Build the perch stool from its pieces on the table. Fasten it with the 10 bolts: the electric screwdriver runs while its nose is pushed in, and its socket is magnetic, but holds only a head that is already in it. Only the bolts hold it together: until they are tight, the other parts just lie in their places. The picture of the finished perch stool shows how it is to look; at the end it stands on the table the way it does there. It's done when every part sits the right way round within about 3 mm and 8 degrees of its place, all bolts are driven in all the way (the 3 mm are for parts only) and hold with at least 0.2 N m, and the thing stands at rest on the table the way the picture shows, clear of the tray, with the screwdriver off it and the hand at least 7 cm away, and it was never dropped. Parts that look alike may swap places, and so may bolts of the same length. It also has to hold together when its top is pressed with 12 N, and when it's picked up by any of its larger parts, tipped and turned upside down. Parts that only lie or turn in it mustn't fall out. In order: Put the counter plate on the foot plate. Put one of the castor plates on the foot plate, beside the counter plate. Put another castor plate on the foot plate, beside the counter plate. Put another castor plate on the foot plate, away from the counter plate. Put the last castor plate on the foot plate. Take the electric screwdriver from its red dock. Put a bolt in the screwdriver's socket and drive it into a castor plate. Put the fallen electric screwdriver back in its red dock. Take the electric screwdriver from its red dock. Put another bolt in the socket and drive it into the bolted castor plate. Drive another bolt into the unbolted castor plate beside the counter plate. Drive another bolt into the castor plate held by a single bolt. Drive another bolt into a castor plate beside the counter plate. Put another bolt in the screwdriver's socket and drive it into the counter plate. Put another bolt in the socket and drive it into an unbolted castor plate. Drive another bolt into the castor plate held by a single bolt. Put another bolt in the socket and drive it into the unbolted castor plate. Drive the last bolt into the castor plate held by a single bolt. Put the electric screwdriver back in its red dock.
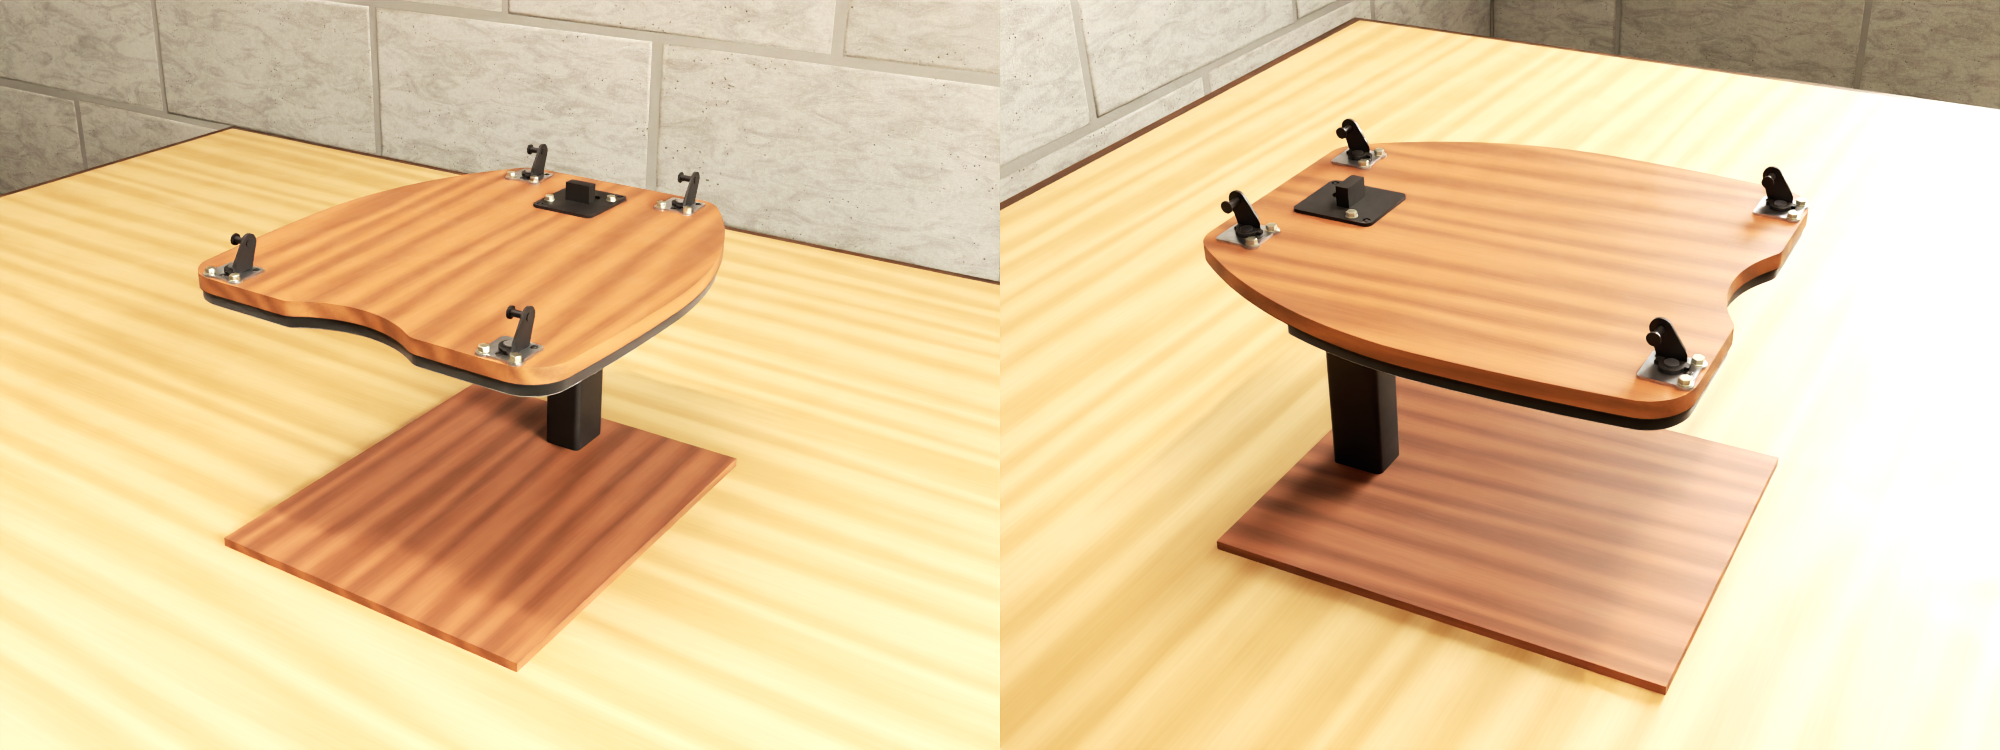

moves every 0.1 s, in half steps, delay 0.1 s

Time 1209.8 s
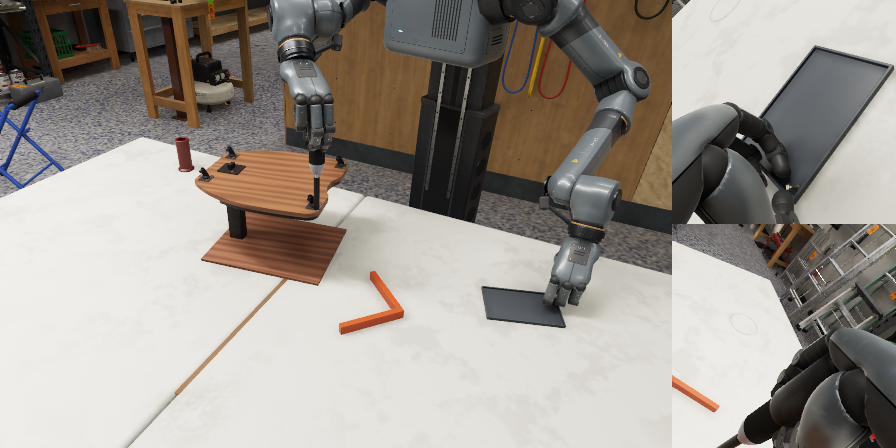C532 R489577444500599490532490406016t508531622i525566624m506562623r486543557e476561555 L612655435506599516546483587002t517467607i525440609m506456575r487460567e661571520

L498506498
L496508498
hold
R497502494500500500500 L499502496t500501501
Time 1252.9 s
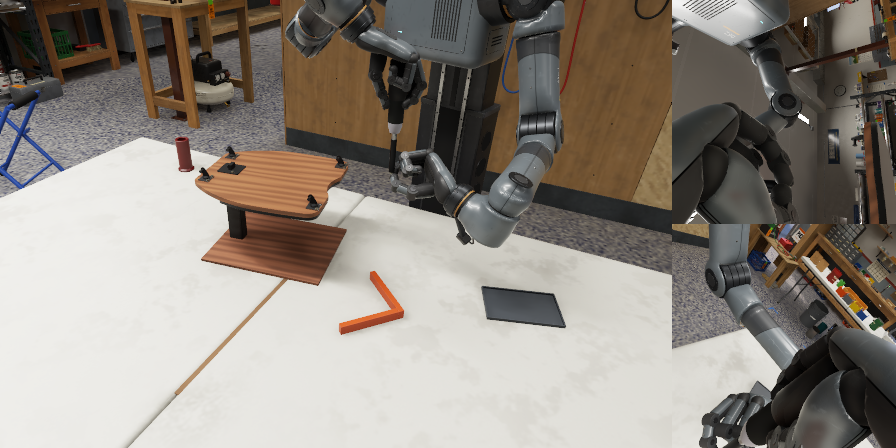C532 R526563462511599497599489492020t512528623i525565624m506564624r486543556e482550543 L525600462403509520488557418000t518461607i524449608m506456567r487458559e613593503

R493498505
R497498506 Lt500497500
R502500502
R504500500500506500500t507535485
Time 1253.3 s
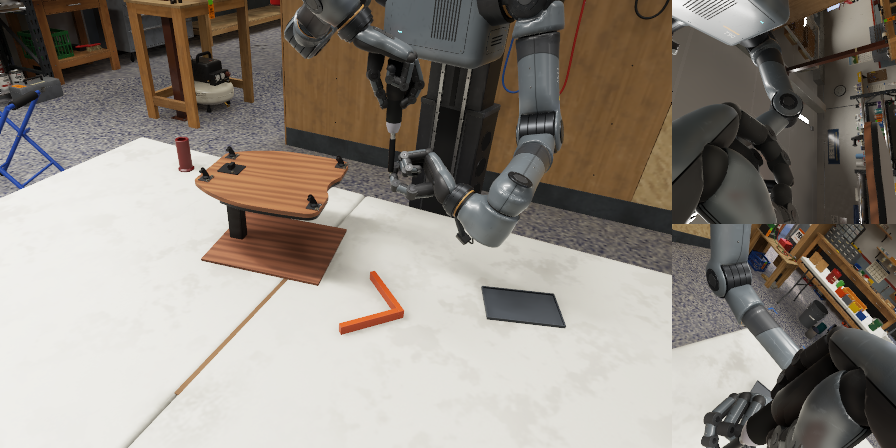C532 R525563463511599496599488492019t512529623i525566624m506564624r486543556e481551544 L525600462403510520488557418000t517461607i524449609m506456567r487458559e613593503

R504498500500520500500
R504498502500532500500
R503498504500536500500
R501500504500536498500
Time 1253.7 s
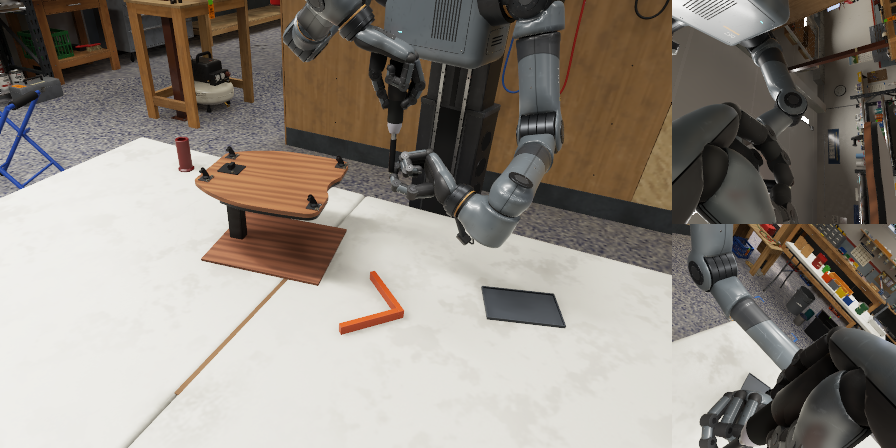C532 R526563463510599494596489475020t512529623i525566624m506564624r486543556e479555548 L525600462403509520488557418000t517460608i524449609m506456567r487458559e613593503

R504500502500536498500
R504498502500536500500
R504498502500536500500 Lt501497499
R504500502500536500500
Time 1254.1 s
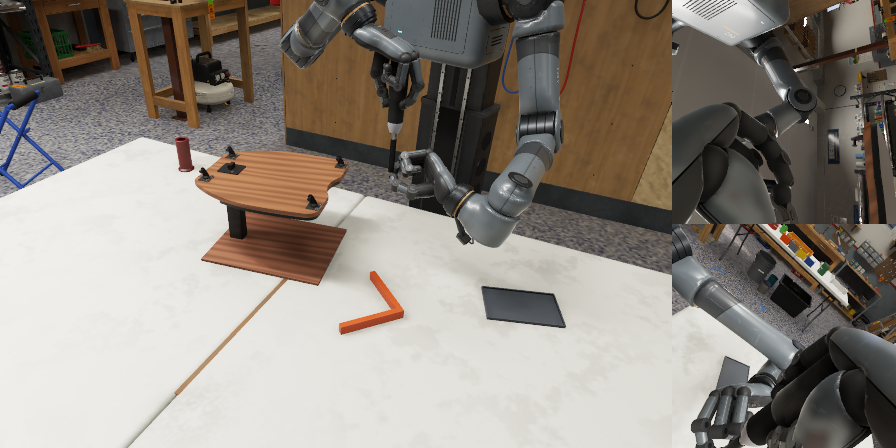C532 R526563463508599492585489449019t512529623i525566624m506564624r486543556e477560553 L525600462403509520488557418000t517460608i524449609m506456567r487458559e613593503

R504498502500534498500
R504498502500534498500t507535485
R504500500500536500500
R504498500500536500500
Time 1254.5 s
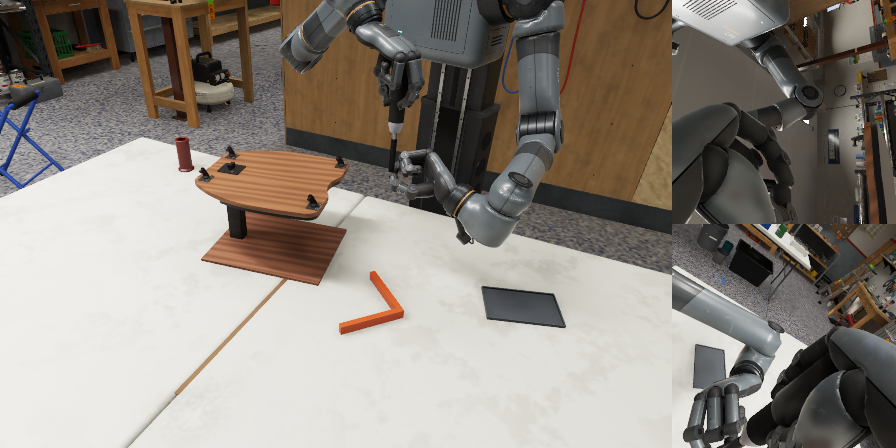C532 R527563463506599490568489428019t512529623i525565624m506564624r486543556e477563556 L525600462403509520488557418000t517460608i524449609m506456567r487458559e613593503

R504498500500536500500
R504498500500536500500
R504498500500536500500
R504498500500536500500
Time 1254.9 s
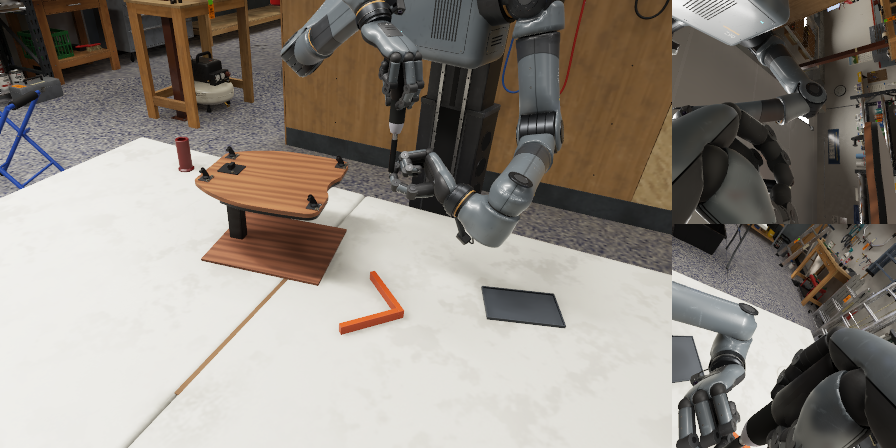C532 R527563462502599489545489412019t512529623i525565624m506564624r486543556e478565557 L525599462403509520488557418000t517460608i524449609m506456567r487458559e613593503

R504498500500536500500
R504498500500536500500
R504498500500536500500
R504498500500536500500
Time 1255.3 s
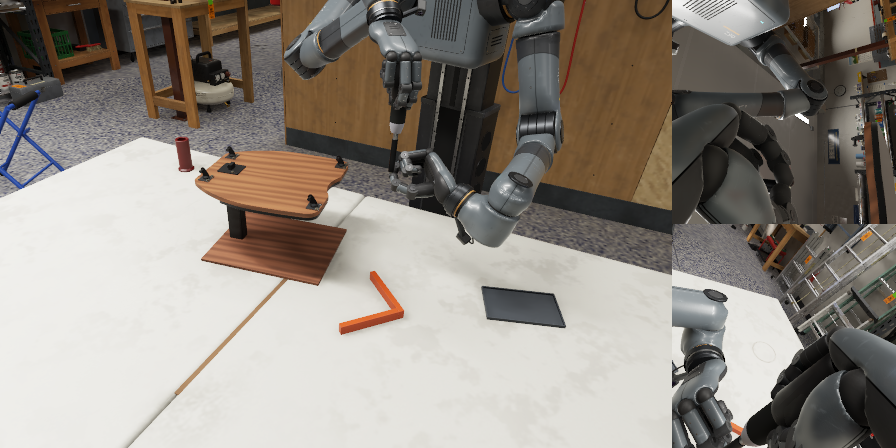C532 R527564462499599489519489402019t512529623i525566624m506564624r486543556e480566555 L525600462403509520488557418000t517460607i524449609m506456567r487458559e613593503

R502498498500534500500
R502498498500536500500
R504498499500536500500
R504498499500536500500
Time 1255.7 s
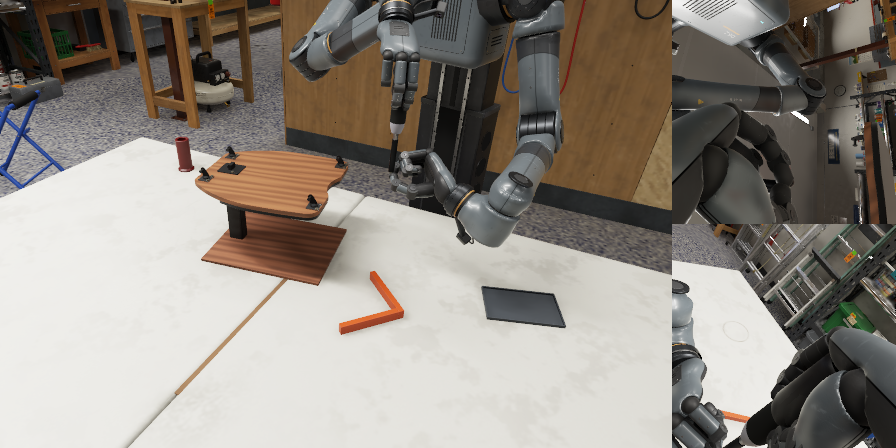C532 R527564462496599489491489401019t512529623i525565624m506564624r486543556e484566552 L525600462403510520489557418000t517460607i524449609m506456567r487458559e613593503

R502498498500536500500
R502498498500530500500
R502498500
R500498502500504500500 Lt502497499i500503498
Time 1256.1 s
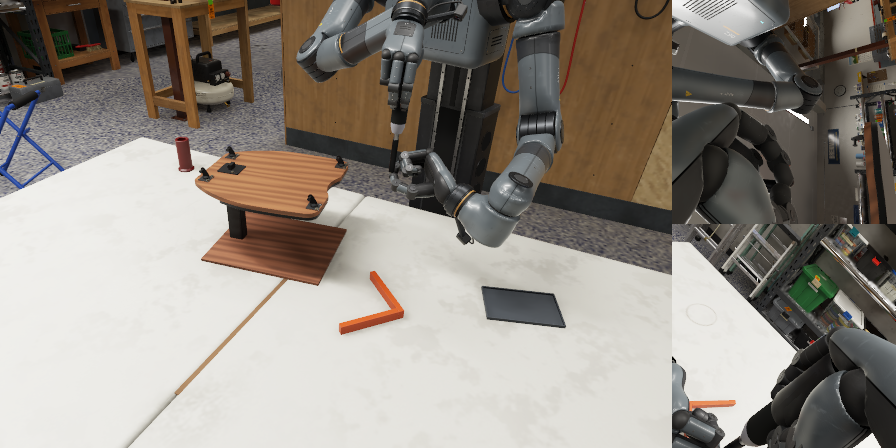C532 R528563461493599490468489406019t512529623i525565624m506564624r486543556e488566549 L525600462403509520489557418000t517460607i524449609m506456567r487458559e613593503

R500498502
hold
Re530524504
L500502502t501498499r500500499
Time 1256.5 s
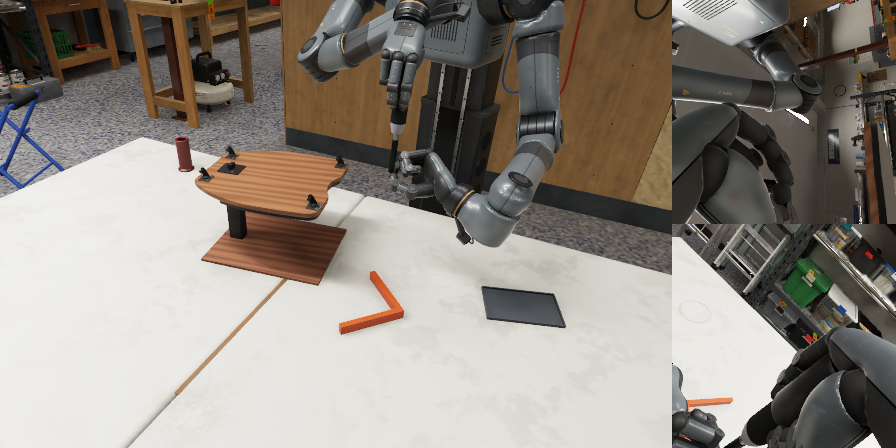C532 R527563461493599490468488406019t512529623i525565624m506564624r486543556e491568549 L525599462403510520488557418000t517460608i524449609m506456567r487458559e613593503

L500504502i500502498
L498506502t501499499r500500501
L498508500i500502499m500500501
L500510500i500502499m500500502
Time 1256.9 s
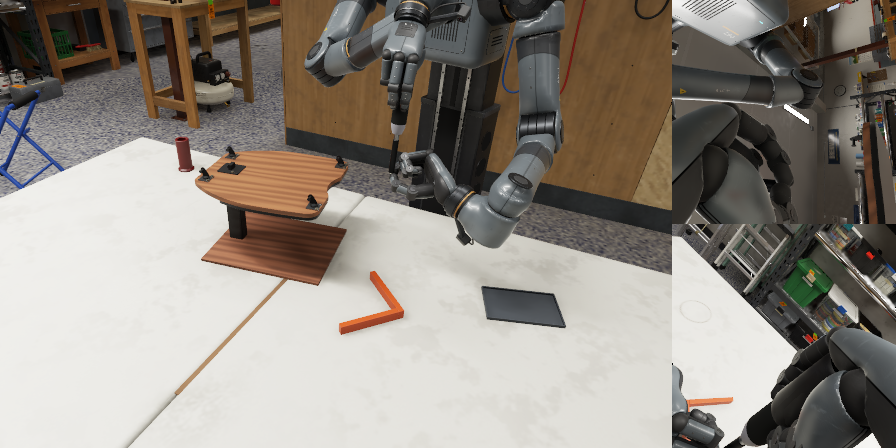C532 R528564461493599491468489406019t511529623i525565624m506564624r486543556e492569549 L525601462403510520489557418000t517460607i524449608m506456567r487458559e613593503

L500510502t500499500r500500502
Ri499486495 L500510502m500500502
L500508502r500501502
L500506500m500500501
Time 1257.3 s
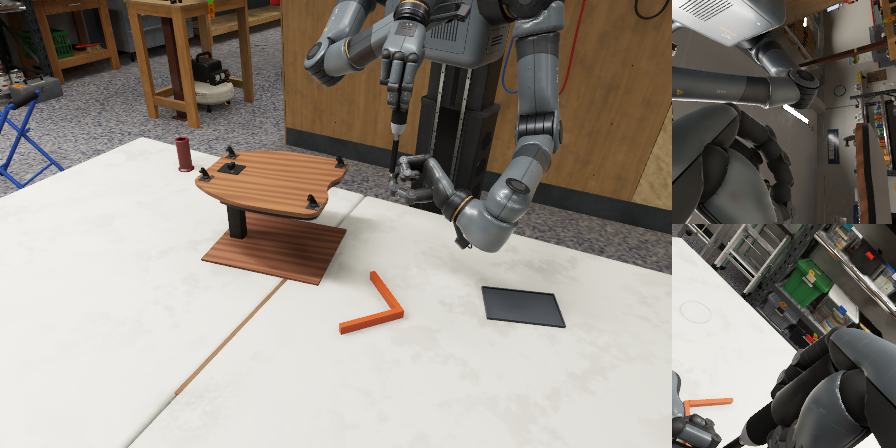C532 R528564461493599490468489406019t512529623i525565624m506564624r486543556e492569549 L525603462403509520488557419000t518460607i524450608m506456569r487458561e612593503

L500502500m500500501
hold
Lm500500501
hold
hold
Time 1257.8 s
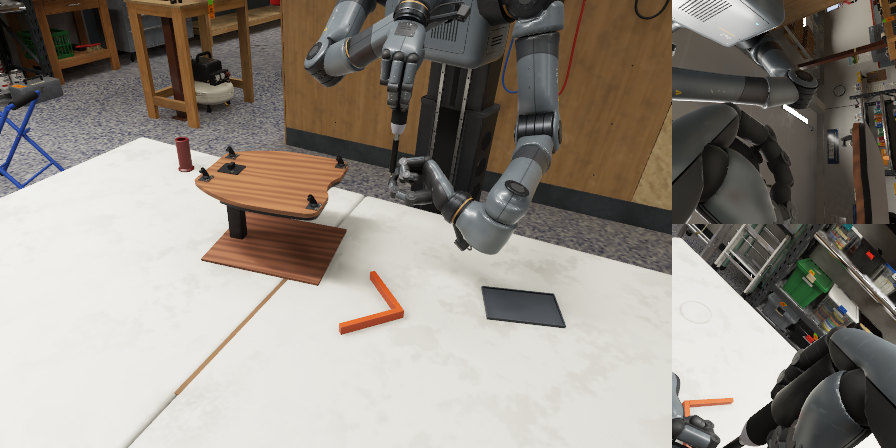C532 R528564461493599490468489406019t512529623i525565624m506564624r486543556e492569549 L525603462403509520489557418000t518459607i524450608m506456570r487459562e612593502

hold
Lr500500501
hold
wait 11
R496490500e492492499 Lt500501500i500499500m500500501
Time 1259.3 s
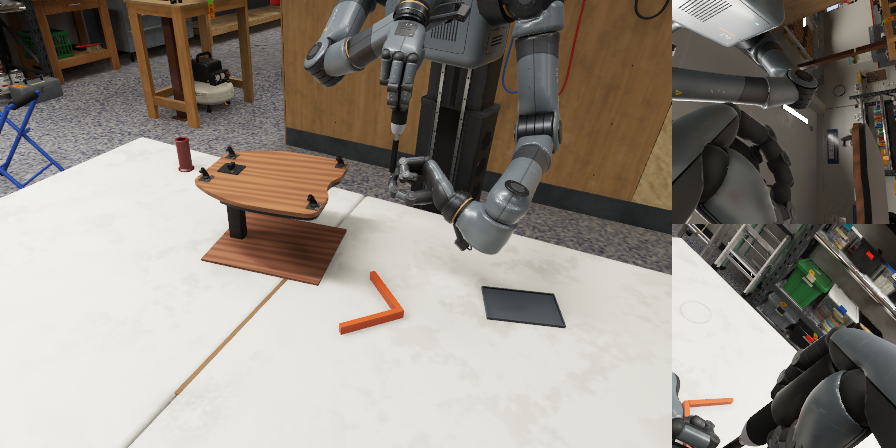C532 R528564461493599490468489406019t512529623i525565624m506564624r486543556e492569549 L525603462403510520489557418000t518459607i524450608m506456570r487459563e612593502

R488476499e479478493 Lt500503500i501497500m500500502r500500502
R470474496500504498500e460468495 L500506498t500505501i501493501m500500504r500500503
R444484493500510498500e445462505 L503518494t500505501i501493501m500500504r500500503
R421496488500512498500e436462516 L505520489505494495500
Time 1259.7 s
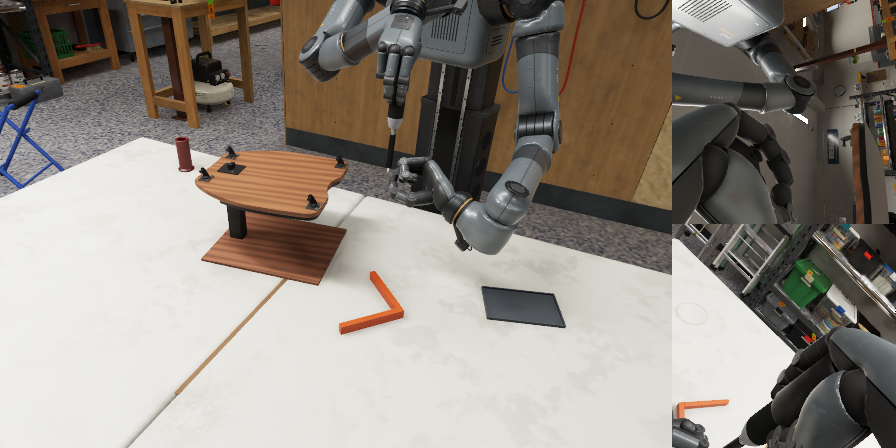C532 R523560460494599490466489407019t512529623i525565624m506564624r486543556e484562549 L525605461403509520488557418000t518463607i525445608m506456573r487459565e612593502

R409506485500512498500 L506510485514484488500
R405508484500512498500e463492524 L508500483518476482500
R411506483498512498500 L513494479518474482500
R421506484498512498500 L515490476518476482500
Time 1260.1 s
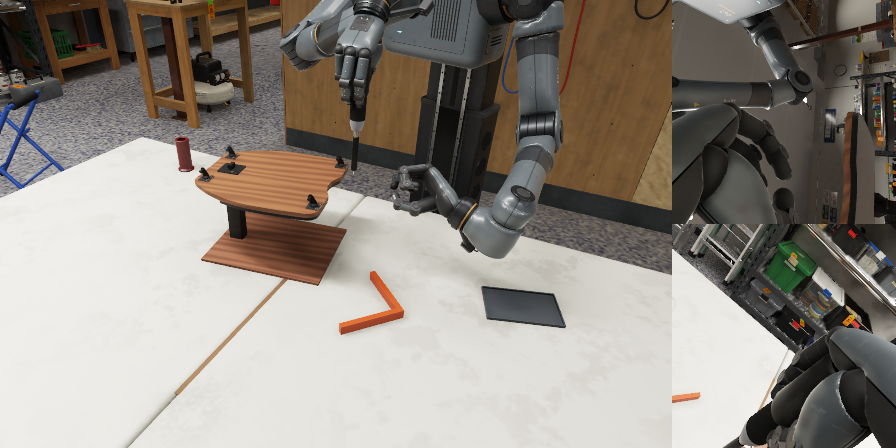C532 R503561457494599491457490410019t512529623i525565624m506564624r486543556e475559554 L526607457402518509505565424000t518465608i525442609m506456575r487459566e617594507

R431508489500512498500 L513490473520476482500
R446512493500510498500 L514488471518474482500
R464516496500508498500 L514482467518474482500
R480512498 L516480468518476482500t500505500i501495500
